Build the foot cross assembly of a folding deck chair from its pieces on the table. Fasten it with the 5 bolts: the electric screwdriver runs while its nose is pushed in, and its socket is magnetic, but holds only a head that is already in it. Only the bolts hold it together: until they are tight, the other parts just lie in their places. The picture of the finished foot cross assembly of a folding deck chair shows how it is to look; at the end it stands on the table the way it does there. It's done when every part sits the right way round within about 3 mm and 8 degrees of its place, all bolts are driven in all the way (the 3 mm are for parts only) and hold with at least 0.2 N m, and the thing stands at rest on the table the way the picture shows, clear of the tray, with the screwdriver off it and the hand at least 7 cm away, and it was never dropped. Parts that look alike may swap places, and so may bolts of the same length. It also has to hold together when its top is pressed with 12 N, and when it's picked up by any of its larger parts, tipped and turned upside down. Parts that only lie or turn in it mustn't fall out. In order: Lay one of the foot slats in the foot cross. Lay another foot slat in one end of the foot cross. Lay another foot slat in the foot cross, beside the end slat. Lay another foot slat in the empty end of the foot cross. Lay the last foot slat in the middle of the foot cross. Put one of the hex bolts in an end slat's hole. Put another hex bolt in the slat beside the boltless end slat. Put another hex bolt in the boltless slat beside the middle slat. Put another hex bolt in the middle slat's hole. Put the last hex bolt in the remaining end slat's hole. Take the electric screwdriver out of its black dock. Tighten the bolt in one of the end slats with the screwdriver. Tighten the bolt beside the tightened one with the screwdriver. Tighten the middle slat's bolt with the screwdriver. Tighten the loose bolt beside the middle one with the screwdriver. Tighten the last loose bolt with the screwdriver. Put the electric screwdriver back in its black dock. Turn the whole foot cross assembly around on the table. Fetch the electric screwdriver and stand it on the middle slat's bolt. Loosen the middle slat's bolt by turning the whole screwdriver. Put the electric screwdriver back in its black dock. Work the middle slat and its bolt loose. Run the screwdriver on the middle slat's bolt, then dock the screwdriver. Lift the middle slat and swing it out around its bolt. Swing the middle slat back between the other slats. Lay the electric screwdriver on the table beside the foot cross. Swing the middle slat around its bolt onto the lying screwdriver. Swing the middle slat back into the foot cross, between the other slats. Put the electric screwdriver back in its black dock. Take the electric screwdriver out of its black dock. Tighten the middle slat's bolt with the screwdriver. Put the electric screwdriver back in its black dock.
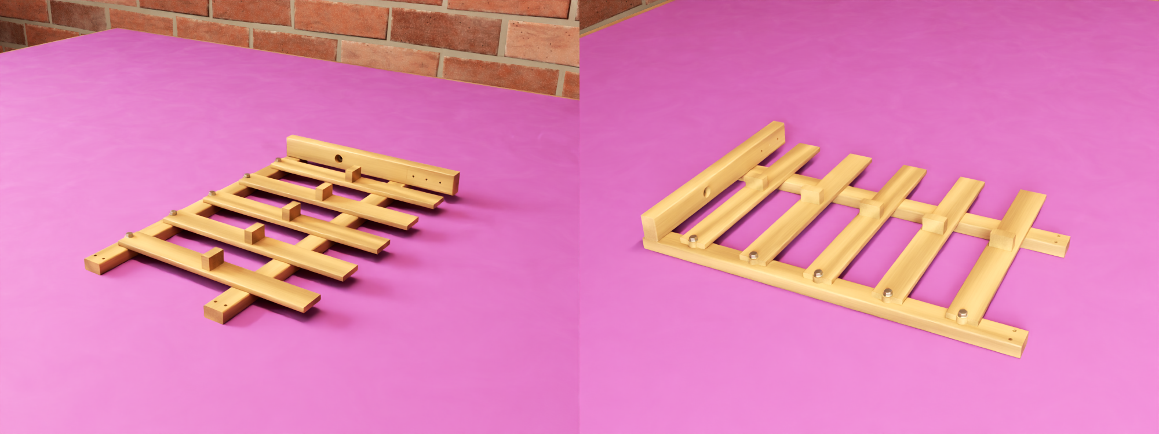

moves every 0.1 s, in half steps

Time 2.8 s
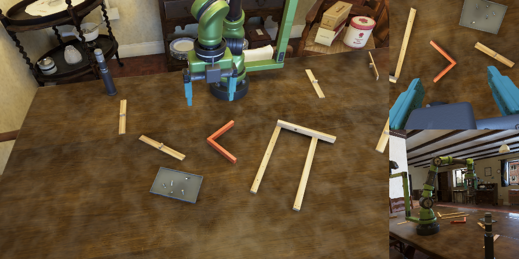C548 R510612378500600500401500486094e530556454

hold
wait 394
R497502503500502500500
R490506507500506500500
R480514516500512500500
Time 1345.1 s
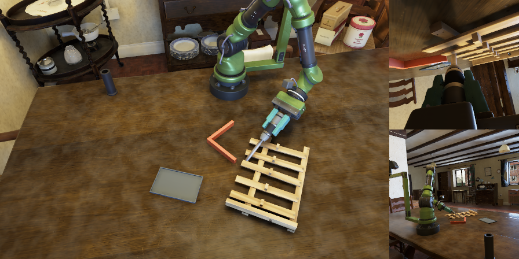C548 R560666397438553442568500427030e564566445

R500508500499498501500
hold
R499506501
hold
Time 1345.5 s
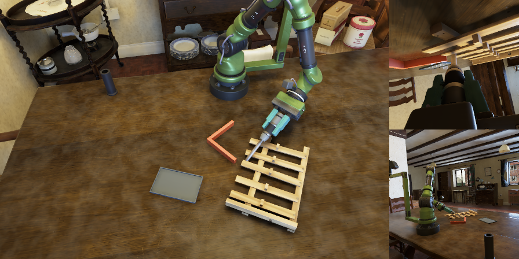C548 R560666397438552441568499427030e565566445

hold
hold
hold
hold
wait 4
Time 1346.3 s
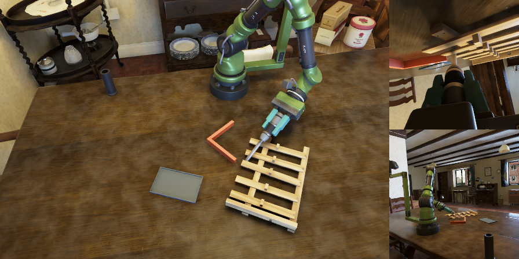C548 R560666397438552441568499427030e565566445

hold
hold
hold
hold
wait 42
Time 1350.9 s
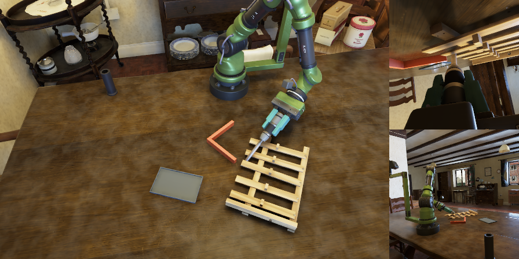C548 R560666397438552441568499427030e565566445

hold
hold
hold
hold
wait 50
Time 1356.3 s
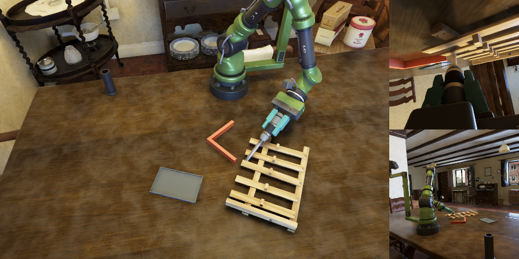C548 R560666398438552441568499427030e565567445

hold
hold
hold
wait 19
R500506500
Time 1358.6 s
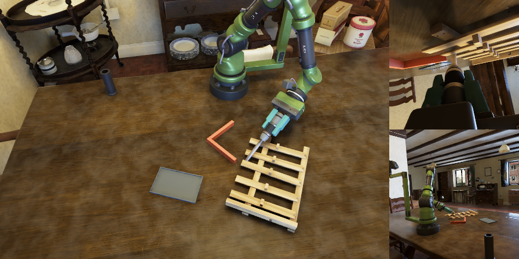C548 R560666398438551441568499427030e565567445

R500506500501498501500
R500508500
R499508501499498501500
R500508503
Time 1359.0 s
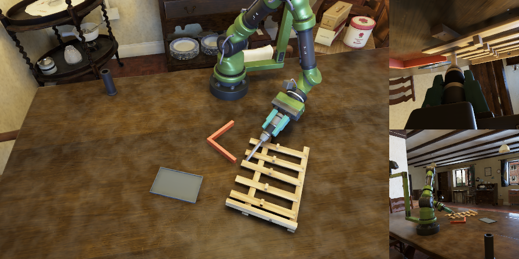C548 R560667398437550440569500427030e566567444

R501508501500498500500
R500508500500498500500
R500508500499498501500
R500508500
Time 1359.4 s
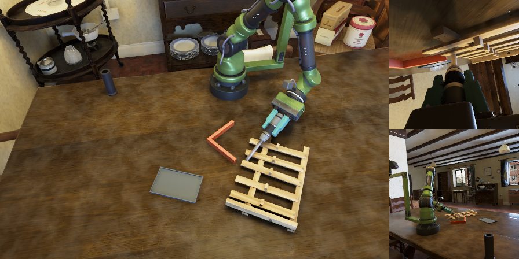C548 R560667398437549440569500428030e568568444

hold
hold
hold
hold
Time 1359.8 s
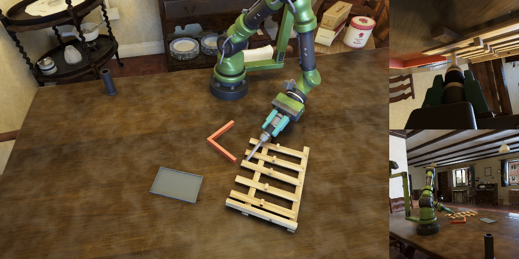C548 R560667398437548439569499428030e568568444

hold
hold
hold
hold
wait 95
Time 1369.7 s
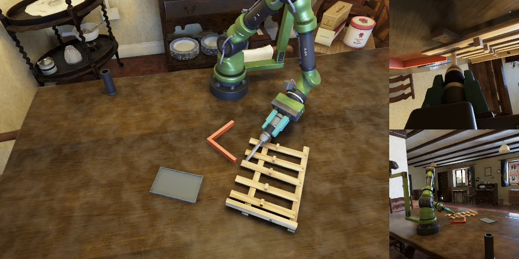C548 R560667398437548439569499428030e568568444

hold
hold
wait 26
R500506503
R500506503501498501500
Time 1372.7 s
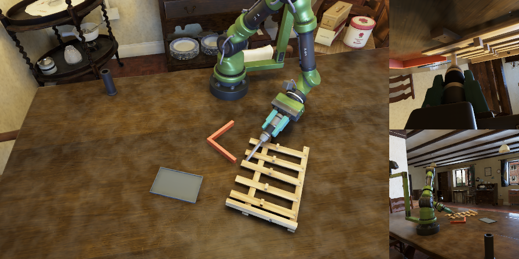C548 R560667398437548439569499428030e568568444

R500508503
R500508503499498501500
R500508503499498501500
R500508503
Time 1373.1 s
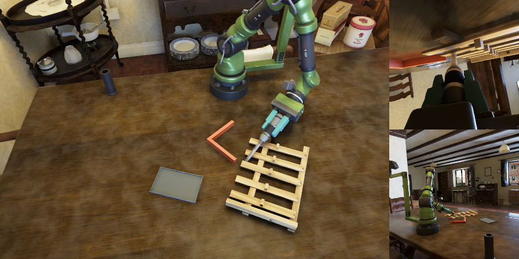C548 R560668398437546438570500429030e569569443

R500508503499500501500
R500506503
hold
R500502503504500499500
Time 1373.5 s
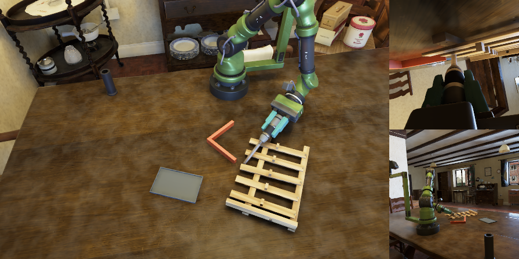C548 R560669398436544436570499429030e571571443

hold
hold
hold
hold
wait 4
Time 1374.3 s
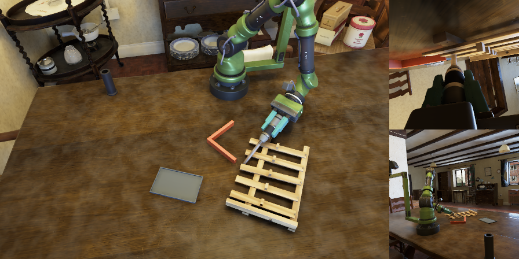C548 R560669398436544436571500429030e571571443

hold
hold
hold
hold
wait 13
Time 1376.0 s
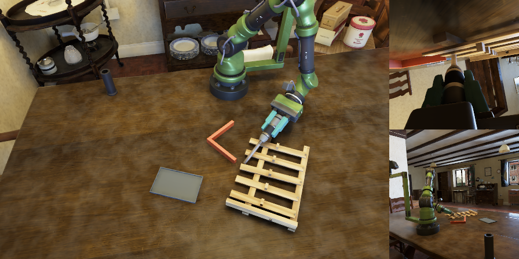C548 R560669398436544436571500429030e571571443

hold
hold
hold
hold
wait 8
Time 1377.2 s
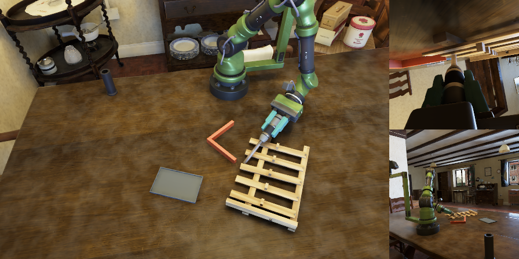C548 R560669398436544436571500429030e571571443

hold
hold
hold
R500502500
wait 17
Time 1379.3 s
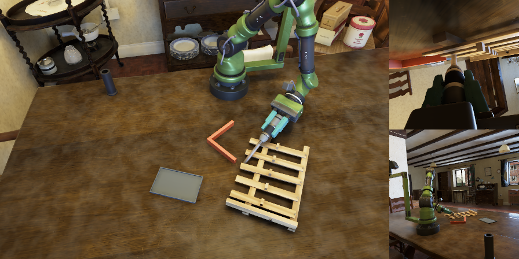C548 R560669398436544436571500429030e571571443

hold
hold
hold
hold
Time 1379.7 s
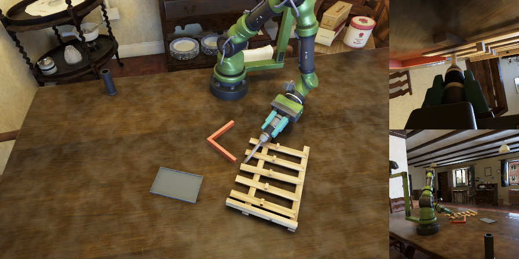C548 R560669398436544437571500429030e571571443

hold
hold
hold
hold
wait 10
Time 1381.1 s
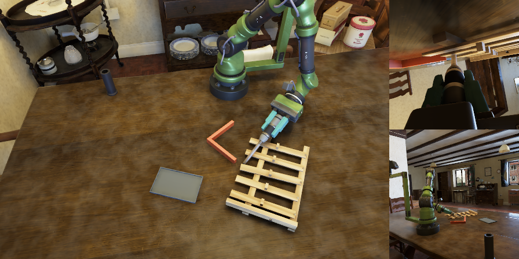C548 R560669398436544437571500429030e571571443

hold
hold
hold
hold
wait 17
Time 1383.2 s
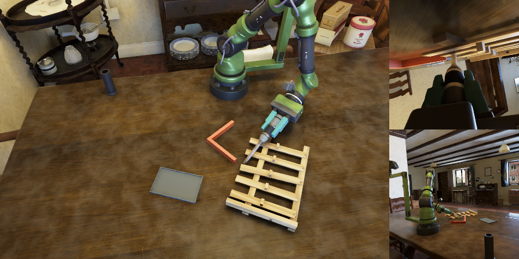C548 R560669398436544437571500429030e571571443

hold
hold
hold
hold
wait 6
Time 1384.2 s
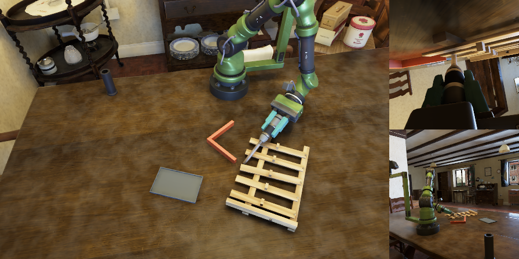C548 R560669398436544437571500429030e571571443

hold
hold
hold
hold
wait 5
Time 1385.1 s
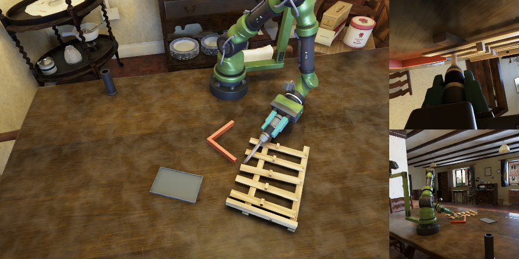C548 R560669398436544437571500429030e571571443

hold
hold
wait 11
R501500501
R501498501
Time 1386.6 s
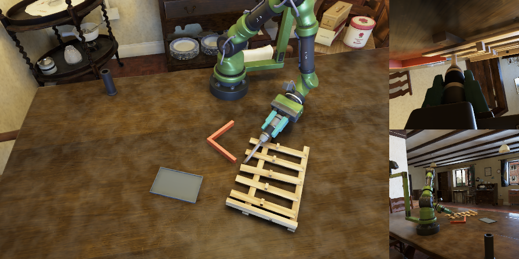C548 R560669398436544437571500429030e571571443

R500494500
R500490500
R500488500
R500490500
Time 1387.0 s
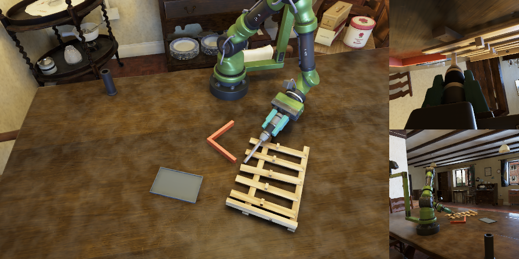C548 R560667398437546437570500429030e569569444

R500494500
R500496500
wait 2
R500498500
hold
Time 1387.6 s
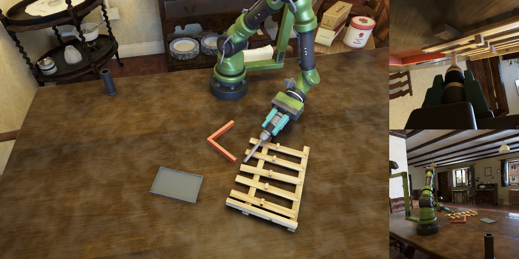C548 R560666398437545437570500429030e569568444

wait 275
R500496500
R499490501
R497478500500502500500
R493462498501504499500
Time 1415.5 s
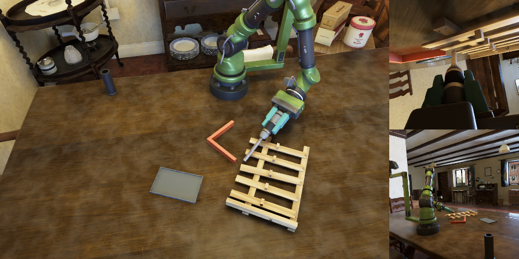C548 R560664398436546438570500429030e567567446

R483454497502508496500
R469454496503516494500
R454460494504522493500
R442470494506528492500
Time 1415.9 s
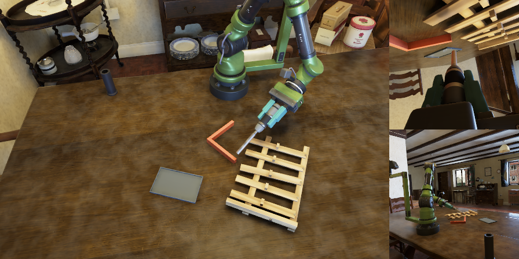C548 R553654397432550447562499421030e557560452

R436478496506532492500
R436482499506532489500
R436482502505532487500
R436484505502532487500
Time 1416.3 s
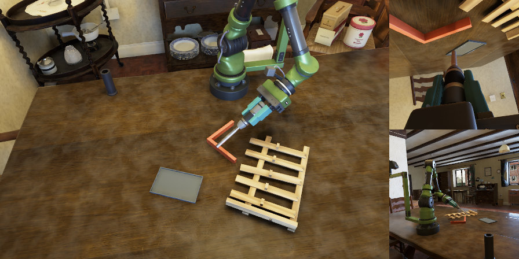C548 R539650397426559467540499408030e549557455

R438484506502532487500
R440484506502532487500
R440484509502534487500
R437484512502534487500
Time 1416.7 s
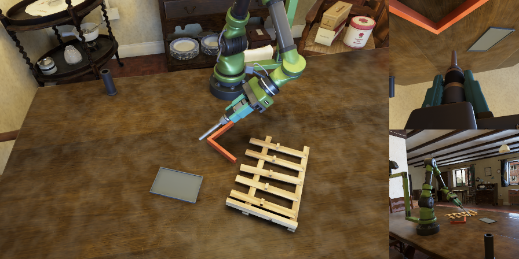C548 R525647399427567487515498401030e543555458

R436482513499532487500
R439482516498532489500
R438482519498532489500
R437480520496532487500
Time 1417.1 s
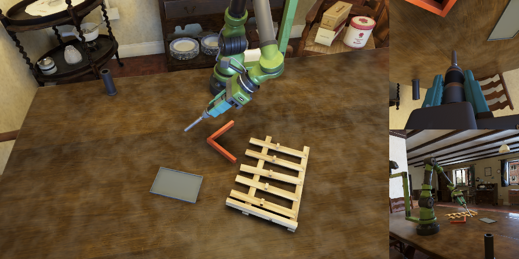C548 R511643403433574504490496401030e539554462

R438480522496532487500
R441482522495532488500
R441482522495532488500
R440484526495534488500
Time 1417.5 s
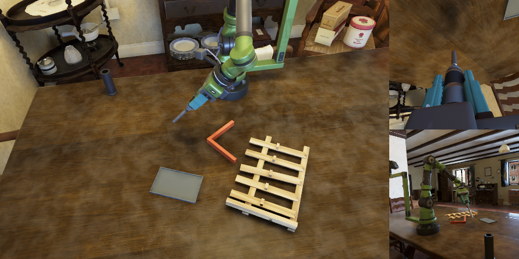C548 R498639407444581517465495406030e535553465

R441484530493534490500
R442482532492532491500
R441482533492532491500
R439482535490532493500
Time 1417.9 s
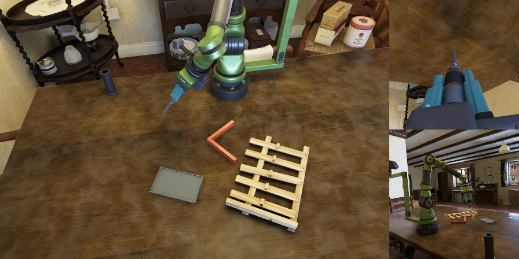C548 R486636414455586524445494417030e533553467

R439484535490532493500
R438484536490534493500
R436484537489534494500
R436482540487532495500
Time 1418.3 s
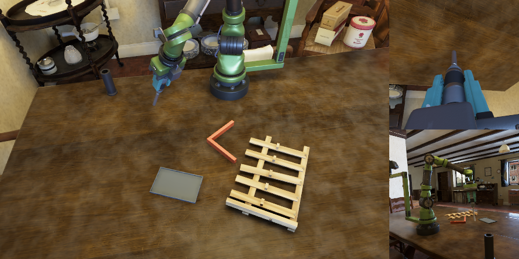C548 R471632423468591527423492437030e530553467

R436480546487532495500
R436482549487534495500
R436484549487534495500
R435482550486532497500
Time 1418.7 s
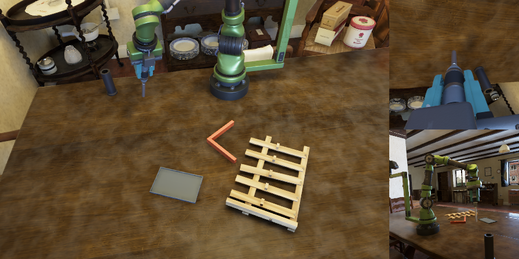C548 R456629433479595525409490460030e527554466

R434480553487532498500
R434480556487534498500
R434480556487534501500
R434482559486534502500
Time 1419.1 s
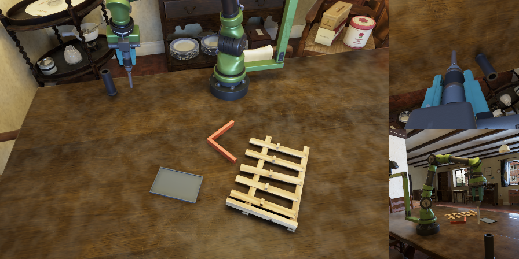C548 R442625445486597519402489486030e521555462

R433482563486534502500
R433482566487532504500
R433482566487532504500
R431482564487534504500e438526481
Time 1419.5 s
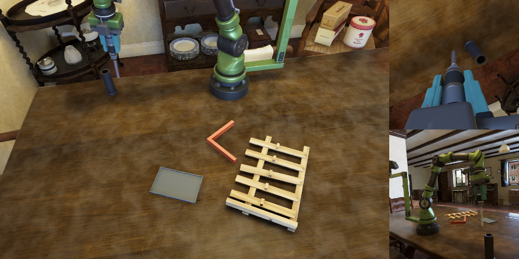C548 R427621460489599511402487513030e511559459

R436482563490532504500e439532475
R444484555491526505500e443532480
R457488542493520504500e455528487
R474498527496514504500
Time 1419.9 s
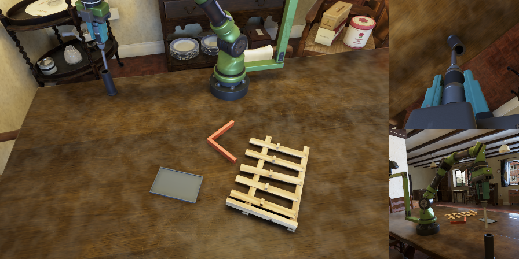C548 R414618472488599506407487534030e498566455

R485506514e485512492
R494508505499502501500
R499506501
hold
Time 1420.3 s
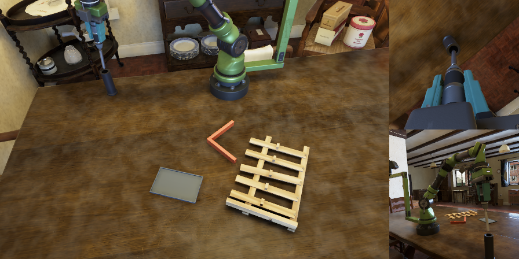C548 R412619474487599505408486537030e496567454

hold
hold
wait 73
Re497506491
R500500500
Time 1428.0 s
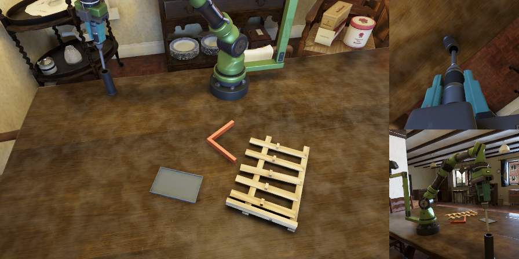C548 R412620474487599505408486537030e496567454

R497504500501500499500
R496508501500500497500e490510493
R497508503
R497508503499500499500
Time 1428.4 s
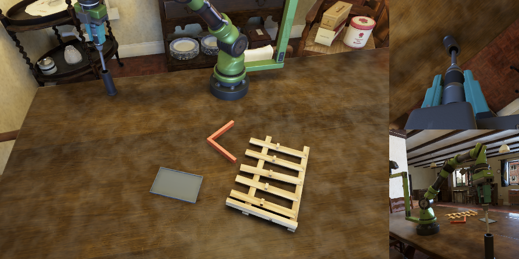C548 R412621474488599505408487537030e494569452

R497508500e490510493
R497508500499500499500
R497510500500500497500
R497510503e489510494
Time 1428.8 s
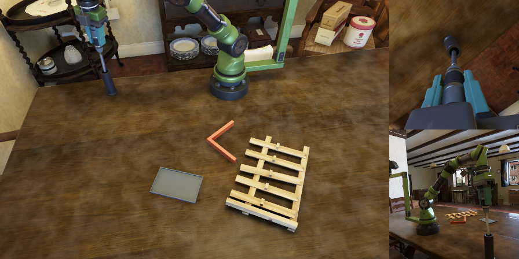C548 R411624474490599505408489537030e492571451

R497508503499500499500
R497510500
R497510500500502497500e489512494
R497510500
